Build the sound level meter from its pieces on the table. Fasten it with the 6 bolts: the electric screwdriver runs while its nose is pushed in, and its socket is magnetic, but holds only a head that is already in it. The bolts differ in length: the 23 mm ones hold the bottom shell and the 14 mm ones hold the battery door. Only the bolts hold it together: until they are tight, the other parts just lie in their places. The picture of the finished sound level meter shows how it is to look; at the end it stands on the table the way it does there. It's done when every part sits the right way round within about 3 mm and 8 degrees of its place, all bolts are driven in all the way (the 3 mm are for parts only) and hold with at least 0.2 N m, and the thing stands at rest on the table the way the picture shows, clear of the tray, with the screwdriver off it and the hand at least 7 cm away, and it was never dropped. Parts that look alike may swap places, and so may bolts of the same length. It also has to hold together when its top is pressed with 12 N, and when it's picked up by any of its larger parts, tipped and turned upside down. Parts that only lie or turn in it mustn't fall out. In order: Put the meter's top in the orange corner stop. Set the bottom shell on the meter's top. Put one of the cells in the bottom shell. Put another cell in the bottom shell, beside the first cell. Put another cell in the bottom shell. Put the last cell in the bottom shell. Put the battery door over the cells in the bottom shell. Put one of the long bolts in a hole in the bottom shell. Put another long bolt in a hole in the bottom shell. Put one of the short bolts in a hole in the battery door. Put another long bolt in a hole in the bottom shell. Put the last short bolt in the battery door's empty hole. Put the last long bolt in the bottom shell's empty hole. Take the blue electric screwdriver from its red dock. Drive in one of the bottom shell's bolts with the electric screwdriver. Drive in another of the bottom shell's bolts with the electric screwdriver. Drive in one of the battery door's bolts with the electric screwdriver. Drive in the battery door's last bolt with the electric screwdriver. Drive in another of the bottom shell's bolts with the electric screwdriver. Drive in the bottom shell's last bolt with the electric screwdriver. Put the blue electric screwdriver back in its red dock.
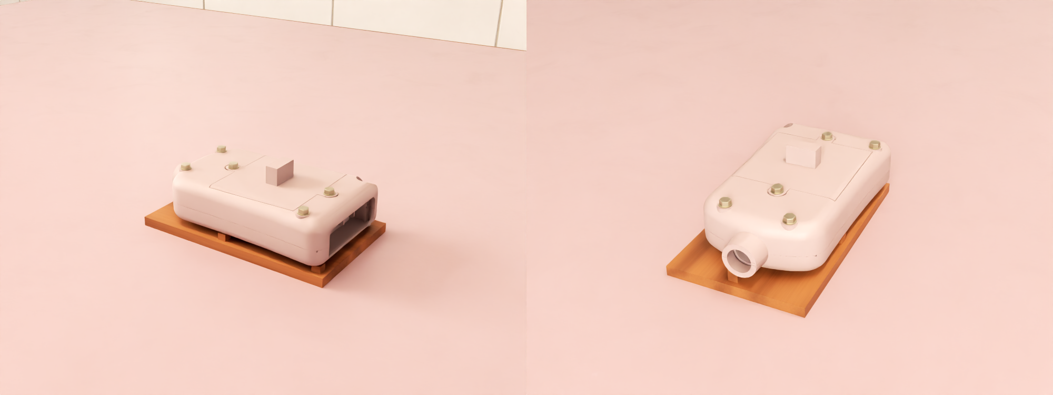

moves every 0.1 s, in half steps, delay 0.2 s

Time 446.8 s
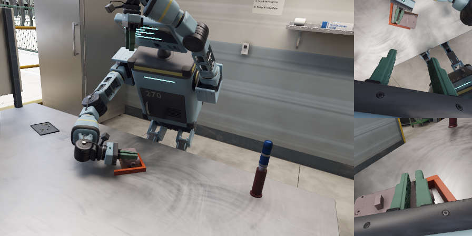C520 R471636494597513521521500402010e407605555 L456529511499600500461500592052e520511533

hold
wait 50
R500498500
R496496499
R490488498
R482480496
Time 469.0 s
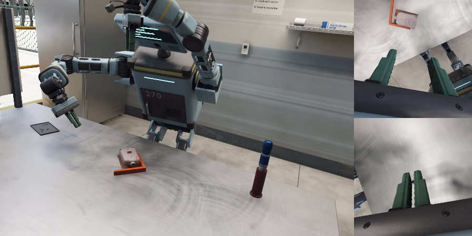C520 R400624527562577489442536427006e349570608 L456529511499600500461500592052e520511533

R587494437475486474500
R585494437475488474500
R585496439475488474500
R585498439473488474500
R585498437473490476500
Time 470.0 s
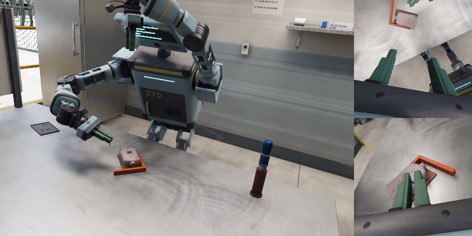C520 R450622491594528480477511403006e370594575 L456529511500600500461500592052e521511533

R558516459481496484500
R541520472486498489500
R522520484491500494500
R508518493
R500510498
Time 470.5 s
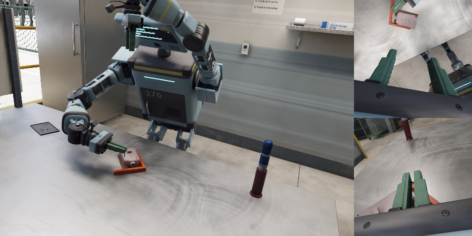C520 R461626483597514480480500402006e385606567 L456529511499600500461500592052e521511533

hold
hold
hold
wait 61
R502500502
R501502506
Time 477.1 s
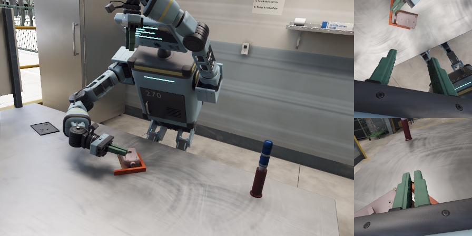C520 R462627483597514480479500402006e386606567 L456529511499600500461500592052e521511533

R501502513
R504502521e481500514
R505502526
R503504523
R502508517
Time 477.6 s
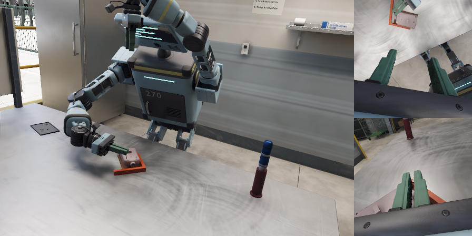C520 R462628487597514480479500402006e382607570 L456529511499600500461500592052e520511533

R502512509
R501514504
R502512502
R502508500
R500506498
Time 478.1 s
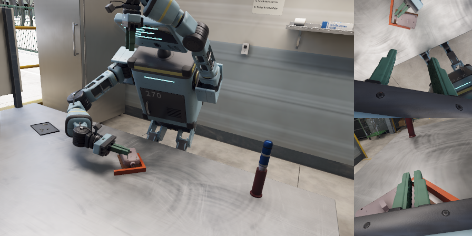C520 R463631490597514480479500402006e382609572 L456529511499600500461500592052e520511533

hold
R500504500
hold
hold
hold
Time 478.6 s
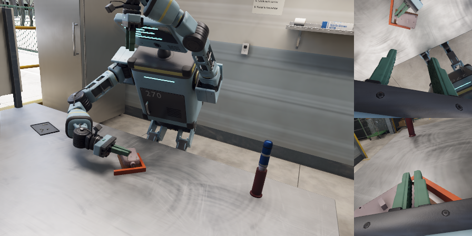C520 R463632490597514480480500402006e382609572 L456529511499600500461500592052e520511533

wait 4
R498504500
R500508500
R500512500
R500514500
R500514500
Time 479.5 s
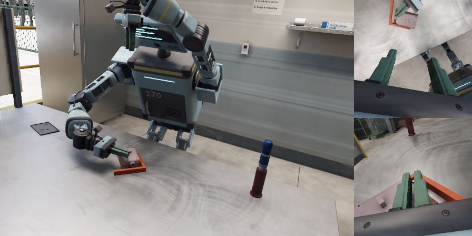C520 R463633490597514480479500402006e383610572 L456529511499600500461500592052e520511533

R500510500
hold
R500500500500500500514
R500500500500500500504
hold
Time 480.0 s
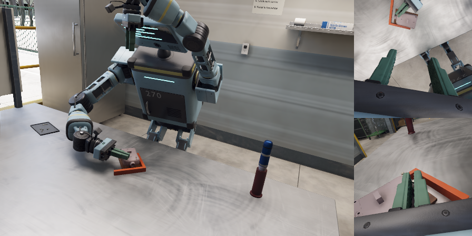C520 R463635490597514480479500402012e384611572 L456529511499600500461500592052e520511533

hold
hold
hold
hold
hold
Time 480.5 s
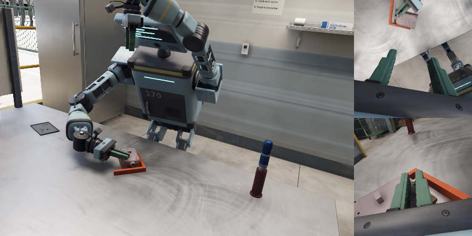C520 R463635490597514480479500402010e384611572 L456529511499600500461500592052e520511533

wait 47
R500498500
R498496502
R491490502
R483482502
R474472507504502499500
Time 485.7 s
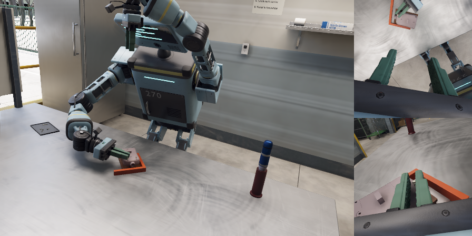C520 R462634490597514480479500402010e383610572 L456529511499600500461500592052e521511533

R469464512510502500500
R462466516522506503500
R456470521534510505500
R455478529544514505500e443442528
R454484533554518506500
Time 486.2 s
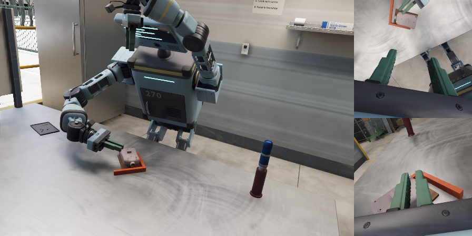C520 R452625494595521477473519406010e373603577 L456529511499600500461500592052e520511533

R453488535558520507500
R453488537558520507504
R453488537558520507500
R453490535558524507500
R453492535556528506500
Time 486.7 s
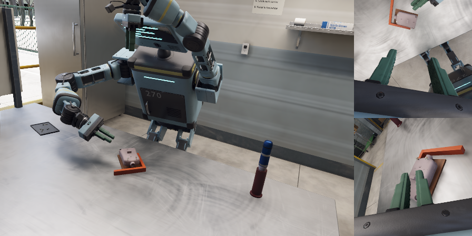C520 R440622503589538475457558431014e360585585 L456529511499600500461500592052e521511533

R452492534554528506500
R450492534554530506500
R450492534554532506500e483440529
R449494536554532506500
R449494536552534505505
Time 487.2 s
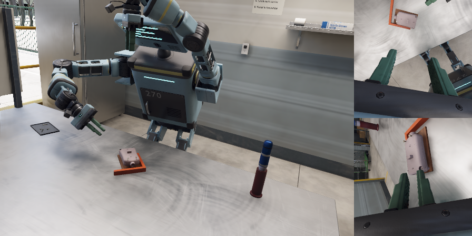C520 R426620512580555475440578482014e353569594 L456529511499600500461500592052e520511533

R447494536550538507500
R445498535547538508500
R446500533547540508500
R444500533548542506500
R443500535545542508500
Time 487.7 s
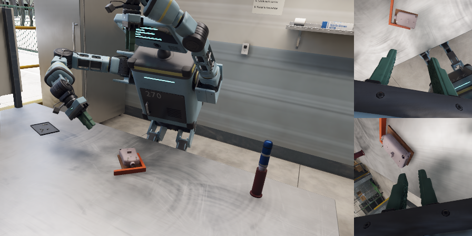C520 R412620522567571478440569540019e350558604 L456529511499600500461500592052e520511533

R443502535543542507500e493490531
R443504535543546509500e492508535 Le502496498
R439508534541548509505
R439510536539548510500e495512534
R437504535536548512500 Le500498502
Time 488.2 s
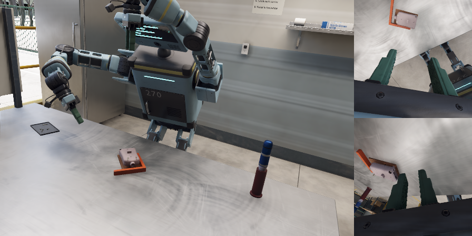C520 R396621532553583484463540584025e348557613 L456530511500600500461500592052e521511533

R437508537536550512500e496504528
R435508533534550512500e496514526
R435518537534552512500 Le500502498
R433512535530552515500e496508526
R432512532527554516500
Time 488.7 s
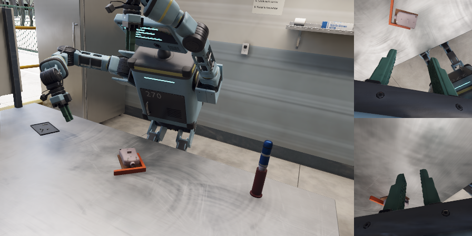C520 R378623542538592491506507600024e347558622 L456529511500600500461500592052e520512533

R429520536527554516505
R428516531523554517500
R428518531523556517497
R427518533520556519500
R425520535516556520500
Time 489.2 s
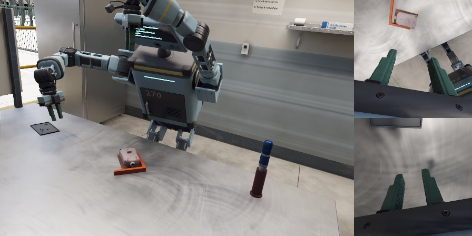C520 R359627551521598499555490583026e347561627 L456529511499600500461500592052e521511533

R425520535514556521500
R425520535512556521500
R432526530510550521500
R443532526509542516500
R461538520506530511500
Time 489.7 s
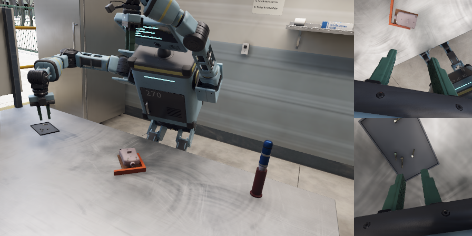C520 R339633560503600505590495543027e347563632 L456529511499600500461500592052e521511533

R477540513504518509500
R490534506503510505500
R496524499
R500514500
hold
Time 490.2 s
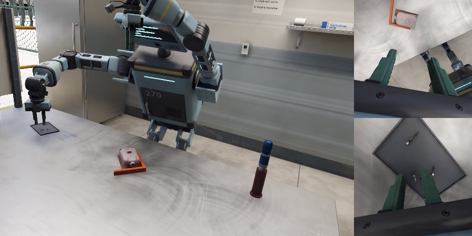C520 R332643563498600509596500527027e347565631 L456529511499600500461500592052e521511533

hold
hold
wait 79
R500500500500500500493
R500506500
R500512500500500500493
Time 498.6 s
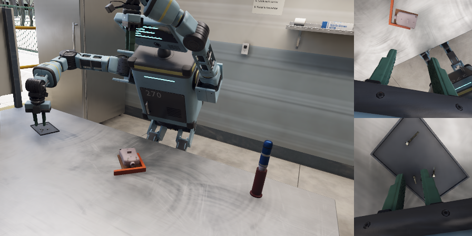C520 R333643563497600509596500527019e347565631 L456529511499600500461500592052e521511533

R500518500
R500520500
R500516500
R500512500
R500508500
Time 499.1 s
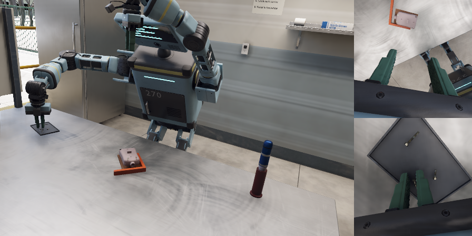C520 R333647563498600509596500527012e347565629 L456529511499600500461500592052e521511533

R500504500
hold
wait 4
R500502500500500500488
hold
hold
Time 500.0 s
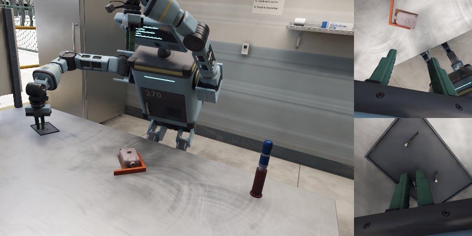C520 R333648563497600509596500527012e347566629 L456529511499600500461500592052e521511533

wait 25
R500498500
R500490500
R500474498498498500500
R505460497498496498500
R513456495499488494500
